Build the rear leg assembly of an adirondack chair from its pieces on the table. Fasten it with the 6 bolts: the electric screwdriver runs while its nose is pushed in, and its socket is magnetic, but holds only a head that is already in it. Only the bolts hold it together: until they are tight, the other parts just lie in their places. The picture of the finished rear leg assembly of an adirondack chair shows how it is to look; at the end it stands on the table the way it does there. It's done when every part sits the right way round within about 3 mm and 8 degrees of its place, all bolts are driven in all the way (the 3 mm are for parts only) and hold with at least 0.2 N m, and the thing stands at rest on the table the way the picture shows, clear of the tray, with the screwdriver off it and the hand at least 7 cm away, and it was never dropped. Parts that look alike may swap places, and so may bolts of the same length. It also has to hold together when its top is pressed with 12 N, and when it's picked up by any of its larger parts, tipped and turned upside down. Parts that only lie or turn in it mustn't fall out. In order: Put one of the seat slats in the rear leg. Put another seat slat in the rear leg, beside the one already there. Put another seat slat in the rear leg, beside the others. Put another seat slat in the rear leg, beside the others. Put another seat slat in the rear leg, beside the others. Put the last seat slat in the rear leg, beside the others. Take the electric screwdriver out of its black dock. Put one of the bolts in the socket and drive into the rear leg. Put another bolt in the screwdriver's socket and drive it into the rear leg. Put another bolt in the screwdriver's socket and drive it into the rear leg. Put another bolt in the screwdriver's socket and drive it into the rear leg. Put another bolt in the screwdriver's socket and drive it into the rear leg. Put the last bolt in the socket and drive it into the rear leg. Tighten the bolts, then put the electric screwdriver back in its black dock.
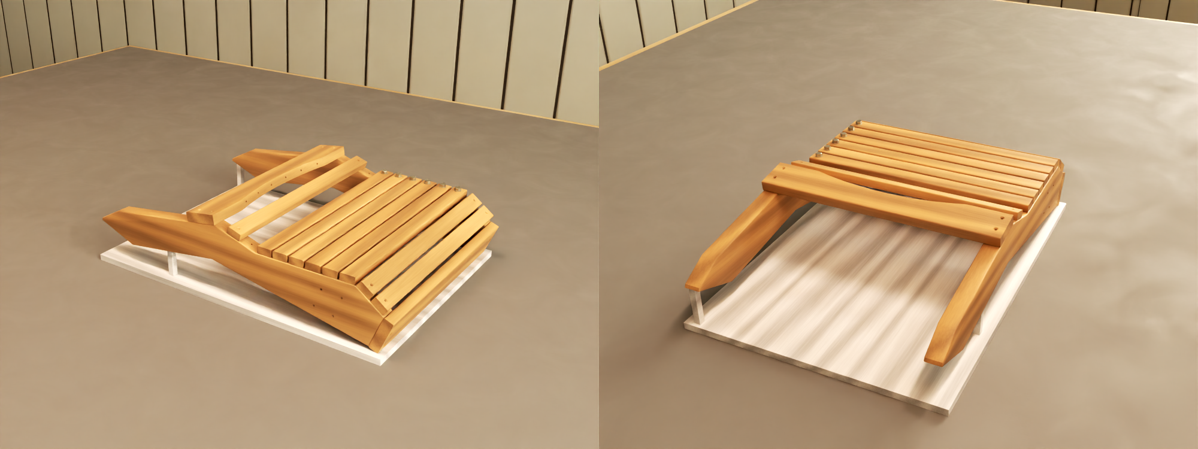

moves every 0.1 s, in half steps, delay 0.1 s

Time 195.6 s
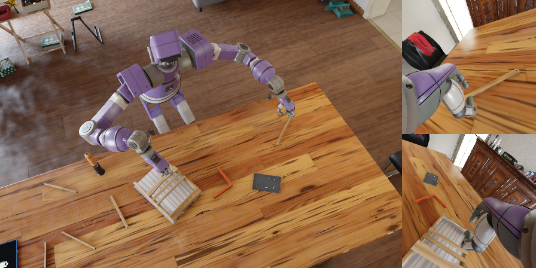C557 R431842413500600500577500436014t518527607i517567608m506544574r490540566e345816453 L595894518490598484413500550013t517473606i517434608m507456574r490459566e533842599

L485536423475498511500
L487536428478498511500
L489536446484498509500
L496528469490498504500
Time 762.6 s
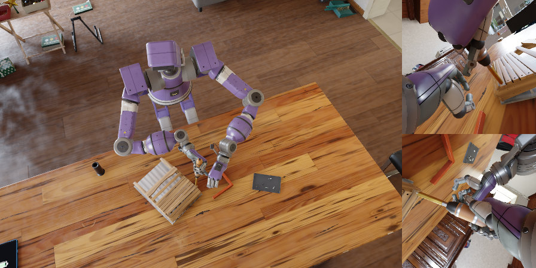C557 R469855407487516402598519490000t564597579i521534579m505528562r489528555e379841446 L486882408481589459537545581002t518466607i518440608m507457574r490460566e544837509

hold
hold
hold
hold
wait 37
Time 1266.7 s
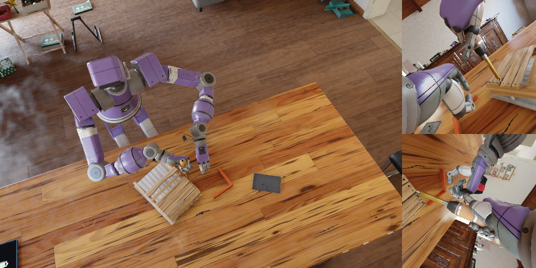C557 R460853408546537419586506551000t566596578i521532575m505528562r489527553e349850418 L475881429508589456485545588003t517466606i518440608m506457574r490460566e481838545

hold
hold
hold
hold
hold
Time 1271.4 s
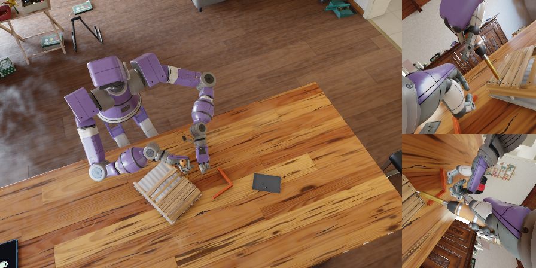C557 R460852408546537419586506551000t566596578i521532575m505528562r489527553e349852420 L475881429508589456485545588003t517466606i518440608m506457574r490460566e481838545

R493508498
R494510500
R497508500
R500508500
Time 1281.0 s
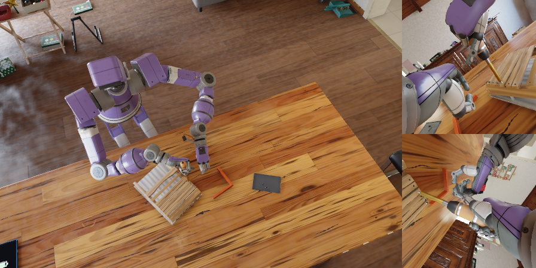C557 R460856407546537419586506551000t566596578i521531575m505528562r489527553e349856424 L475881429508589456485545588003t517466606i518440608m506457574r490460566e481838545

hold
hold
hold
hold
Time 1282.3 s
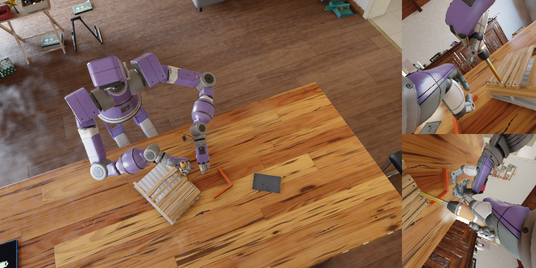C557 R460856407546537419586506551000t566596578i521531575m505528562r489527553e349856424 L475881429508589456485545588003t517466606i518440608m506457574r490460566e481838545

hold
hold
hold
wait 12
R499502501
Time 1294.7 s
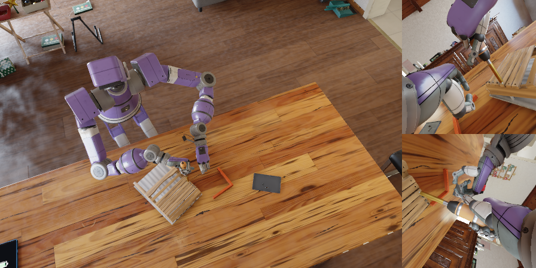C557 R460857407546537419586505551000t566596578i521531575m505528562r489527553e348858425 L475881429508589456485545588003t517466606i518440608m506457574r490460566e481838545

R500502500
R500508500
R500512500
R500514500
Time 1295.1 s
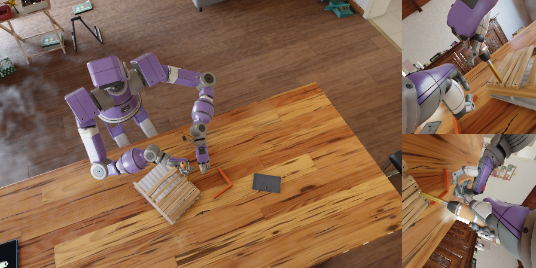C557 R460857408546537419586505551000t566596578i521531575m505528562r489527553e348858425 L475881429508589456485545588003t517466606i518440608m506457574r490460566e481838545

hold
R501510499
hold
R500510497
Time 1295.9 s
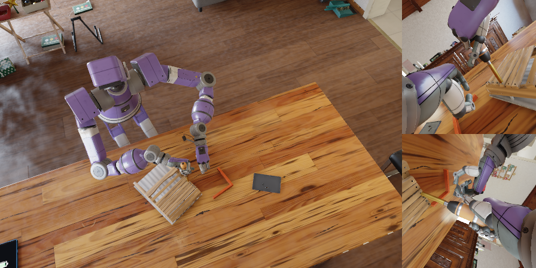C557 R460858407546538419586505551000t566596578i521531575m505528562r489527553e348858425 L475881429508589456485545588003t517466606i518440608m506457574r490460566e481838545

R500512500
hold
hold
hold
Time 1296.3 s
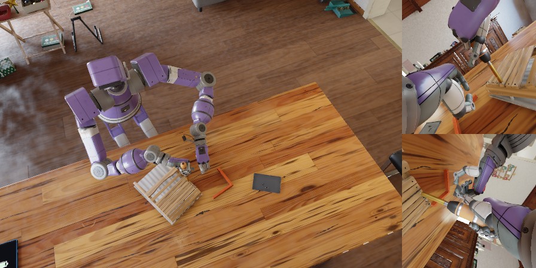C557 R460858407546538419586505551000t566596578i521531575m505528562r489527553e348858426 L475881429508589456485545588003t517466606i518440608m506457574r490460566e481838545

hold
hold
R499512499
hold
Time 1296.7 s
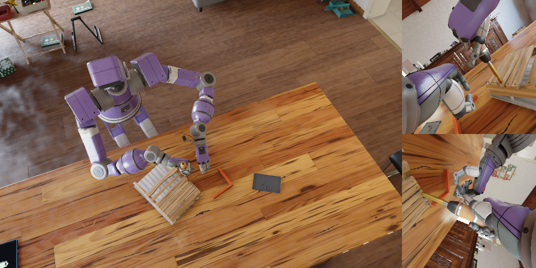C557 R460858407546538419586505551000t566596578i521531575m505528562r489527553e348858426 L475881429508589456485545588003t517466606i518440608m506457574r490460566e481838545

hold
hold
hold
hold
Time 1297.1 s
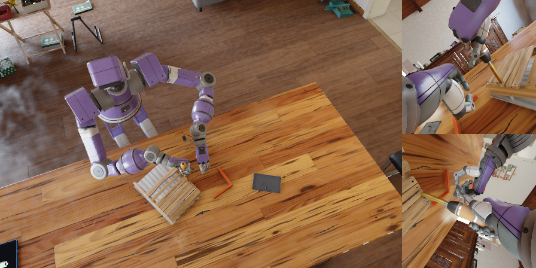C557 R460858407546538419586505551000t566596578i521531575m505528562r489527553e348858426 L475881429508589456485545588003t517466606i518440608m506457574r490460566e481838545

hold
hold
hold
hold
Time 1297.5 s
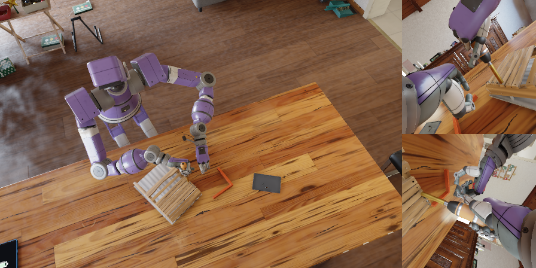C557 R460858407546538419586505551000t566596578i521531575m505528562r489527553e348858426 L475881429508589456485545588003t517466606i518440608m506457574r490460566e481838545

hold
hold
hold
hold
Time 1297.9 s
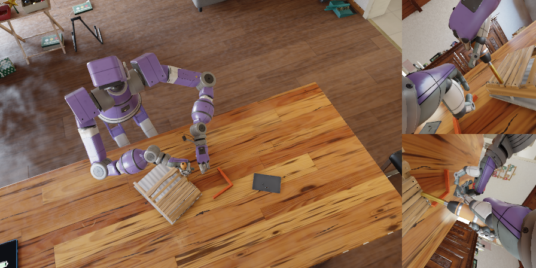C557 R460858407546538419586505551000t566596578i521531575m505528562r489527553e348858426 L475881429508589456485545588003t517466606i518440608m506457574r490460566e481838545

hold
hold
hold
hold
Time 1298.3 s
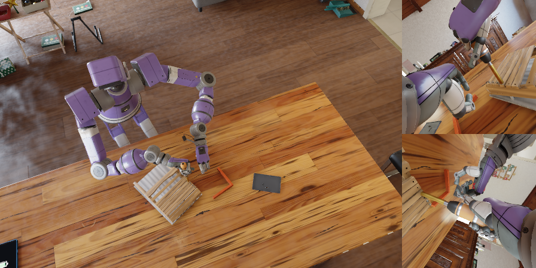C557 R460858407546538419586505551000t566596578i521531575m505528562r489527553e348858426 L475881429508589456485545588003t517466606i518440608m506457574r490460566e481838545

hold
hold
hold
hold
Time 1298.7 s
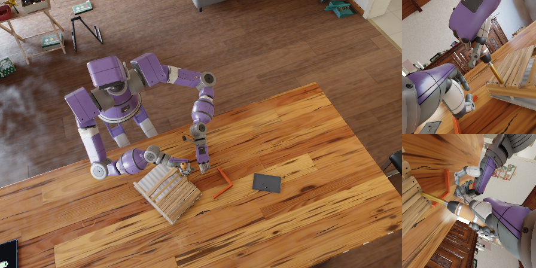C557 R460858407546538419586505551000t566596578i521531575m505528562r489527553e348858426 L475881429508589456485545588003t517466606i518440608m506457574r490460566e481838545

hold
hold
hold
hold
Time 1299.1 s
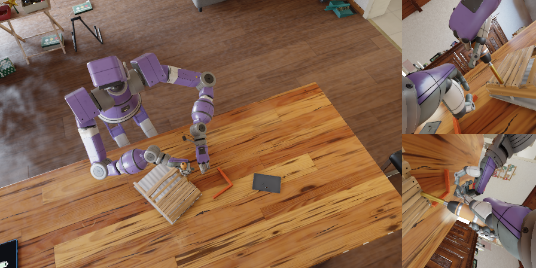C557 R460858407546538419586505551000t566596578i521531575m505528562r489527553e348858426 L475881429508589456485545588003t517466606i518440608m506457574r490460566e481838545

hold
hold
hold
hold
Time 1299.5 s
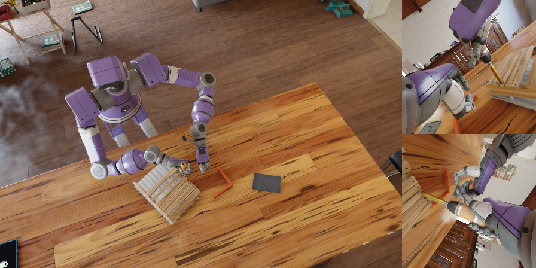C557 R460858407546538419586505551000t566596578i521531575m505528562r489527553e348858426 L475881429508589456485545588003t517466606i518440608m506457574r490460566e481838545

hold
hold
hold
hold
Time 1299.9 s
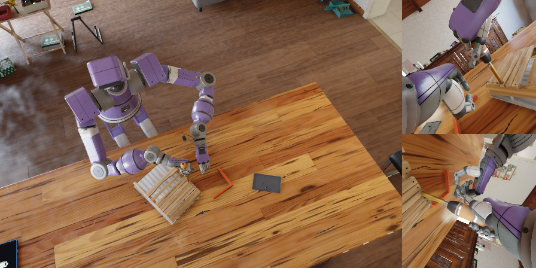C557 R460858407546538419586505551000t566596578i521531575m505528562r489527553e348858426 L475881429508589456485545588003t517466606i518440608m506457574r490460566e481838545

hold
hold
hold
hold
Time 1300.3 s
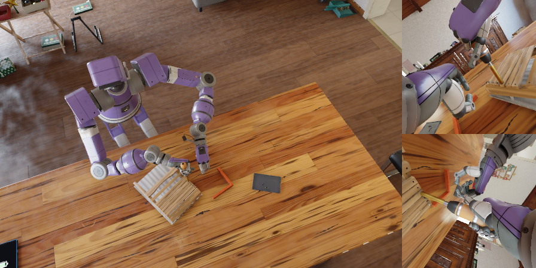C557 R460858407546538419586505551000t566596578i521531575m505528562r489527553e348858426 L475881429508589456485545588003t517466606i518440608m506457574r490460566e481838545

hold
hold
hold
hold
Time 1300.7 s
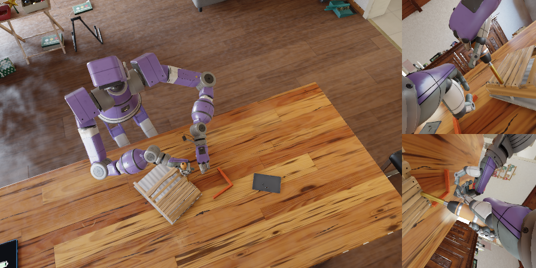C557 R460858407546538419586505551000t566596578i521531575m505528562r489527553e348858426 L475881429508589456485545588003t517466606i518440608m506457574r490460566e481838545

hold
hold
hold
hold
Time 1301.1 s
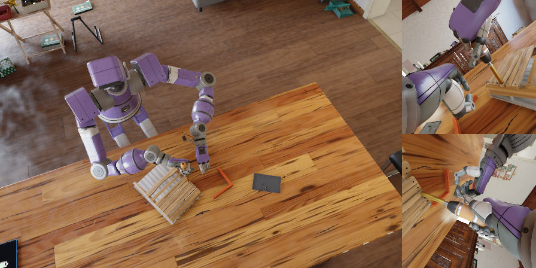C557 R460858407546538419586505551000t566596578i521531575m505528562r489527553e348858426 L475881429508589456485545588003t517466606i518440608m506457574r490460566e481838545

hold
hold
hold
hold
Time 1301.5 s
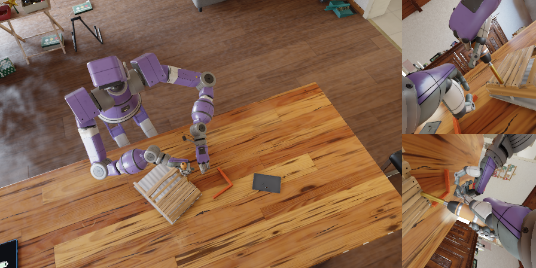C557 R460858407546538419586505551000t566596578i521531575m505528562r489527553e348858426 L475881429508589456485545588003t517466606i518440608m506457574r490460566e481838545

hold
hold
R499510499
R500512497
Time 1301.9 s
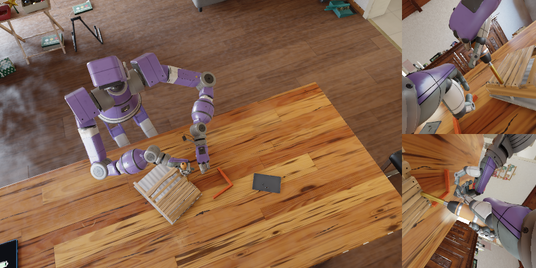C557 R460858407546538419586505551000t566596578i521531575m505528562r489527553e348858426 L475881429508589456485545588003t517466606i518440608m506457574r490460566e481838545

hold
hold
R500510500
hold
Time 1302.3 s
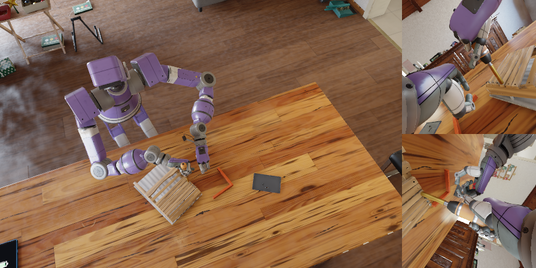C557 R460859407546538419586505551000t566596578i521531575m505528562r489527553e348858426 L475881429508589456485545588003t517466606i518440608m506457574r490460566e481838545

R499512499
hold
hold
R499512499
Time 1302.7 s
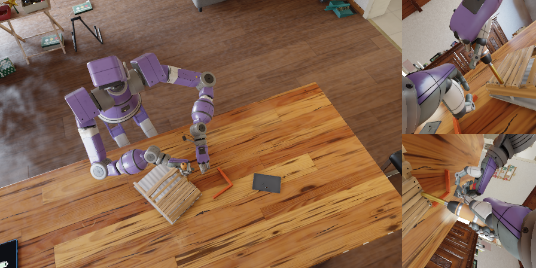C557 R460859407546538420586505551000t566596578i521532575m505528562r489527553e348858426 L475881429508589456485545588003t517466606i518440608m506457574r490460566e481838545

hold
hold
hold
hold
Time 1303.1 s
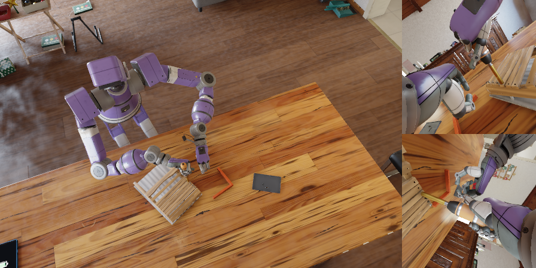C557 R460859407546538419586505551000t566596578i521531575m505528562r489527553e348858426 L475881429508589456485545588003t517466606i518440608m506457574r490460566e481838545

hold
hold
hold
R499512499
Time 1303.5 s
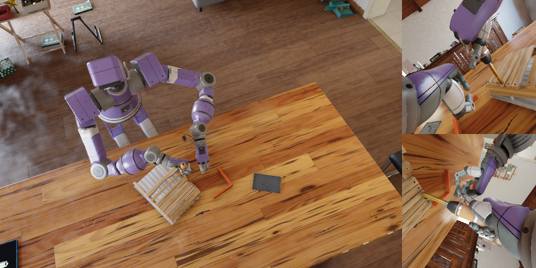C557 R460859407546538419586505551000t566596578i521531575m505528562r489527553e348858426 L475881429508589456485545588003t517466606i518440608m506457574r490460566e481838545

hold
hold
hold
hold
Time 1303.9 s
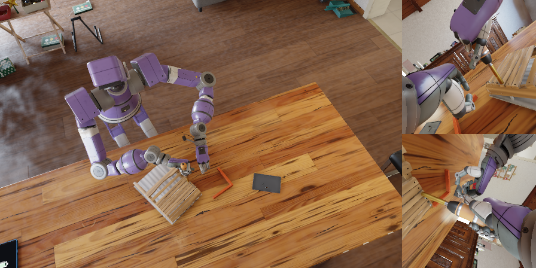C557 R460859407546538419586505551000t566596578i521531575m505528562r489527553e348858426 L475881429508589456485545588003t517466606i518440608m506457574r490460566e481838545

hold
hold
hold
hold
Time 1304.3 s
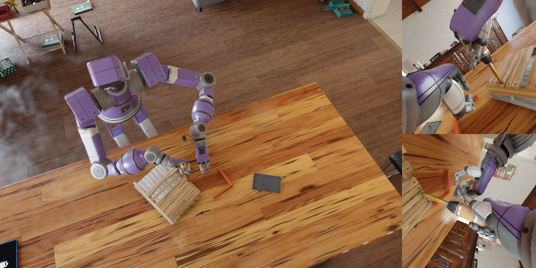C557 R460859407546538419586505551000t566596578i521531575m505528562r489527553e348858426 L475881429508589456485545588003t517466606i518440608m506457574r490460566e481838545

hold
hold
hold
hold
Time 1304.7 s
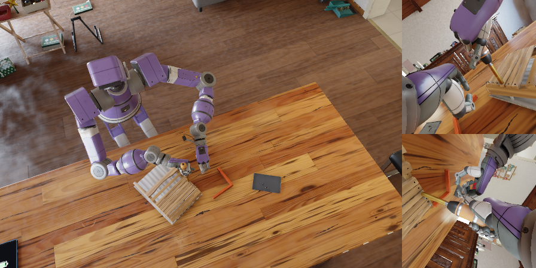C557 R460859407546538419586505551000t566596578i521531575m505528562r489527553e348858426 L475881429508589456485545588003t517466606i518440608m506457574r490460566e481838545

hold
hold
Re498516515
hold
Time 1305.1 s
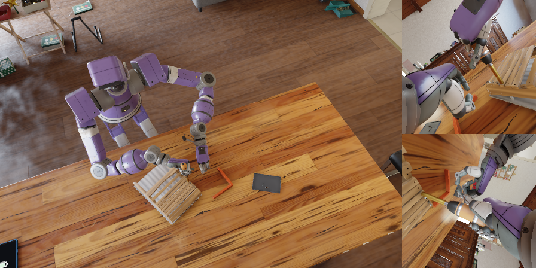C557 R460859407546538419586505551000t566596578i521531575m505528562r489527553e348858426 L475881429508589456485545588003t517466606i518440608m506457574r490460566e481838545

hold
hold
hold
hold
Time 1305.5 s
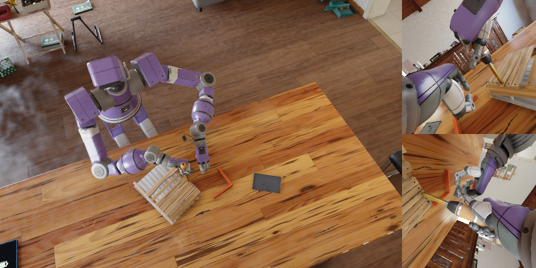C557 R460859407546538420586505551000t566596578i521531575m505528562r489527553e348860427 L475881429508589456485545588003t517466606i518440608m506457574r490460566e481838545

hold
hold
hold
hold
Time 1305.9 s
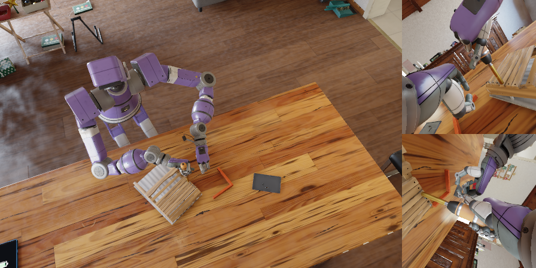C557 R460859407546538420586505551000t566596578i521531575m505528562r489527553e348860427 L475881429508589456485545588003t517466606i518440608m506457574r490460566e481838545

hold
hold
hold
hold
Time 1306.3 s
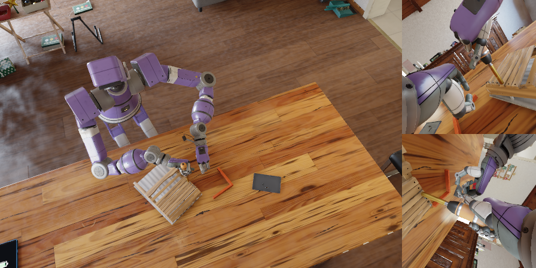C557 R460859407546538420586505551000t566596578i521531575m505528562r489527553e348860427 L475881429508589456485545588003t517466606i518440608m506457574r490460566e481838545

hold
hold
hold
hold
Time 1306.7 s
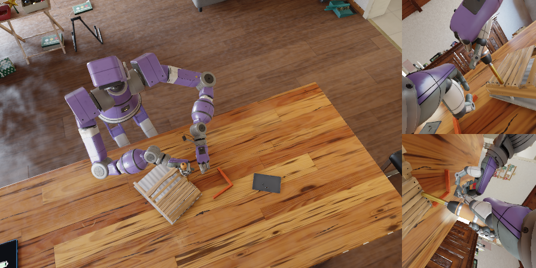C557 R460859407546538420586505551000t566596578i521531575m505528562r489527553e348860427 L475881429508589456485545588003t517466606i518440608m506457574r490460566e481838545

hold
hold
hold
hold
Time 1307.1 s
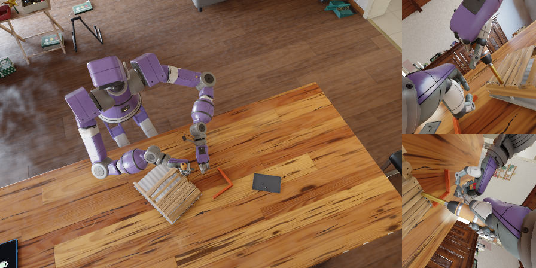C557 R460859407546538420586505551000t566596578i521531575m505528562r489527553e348860427 L475881429508589456485545588003t517466606i518440608m506457574r490460566e481838545

hold
hold
hold
hold
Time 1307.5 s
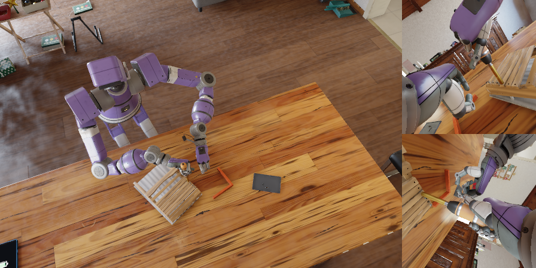C557 R460859407546538420586505551000t566596578i521531575m505528562r489527553e348860427 L475881429508589456485545588003t517466606i518440608m506457574r490460566e481838545

hold
hold
hold
hold
